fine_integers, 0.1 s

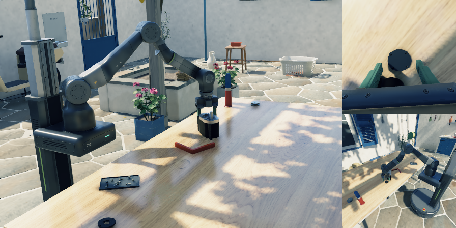R 473 494 799, 0 0 -100, 71 70 0, 70. Base. Camera 1391 -1274 1441, -52 80 -29, 85 53 -5
47289,49358,79863,12180,28957,-54,6957,0,0,0

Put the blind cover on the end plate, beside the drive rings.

47287,49321,78724,11926,29067,-76,6957,-2,17,1
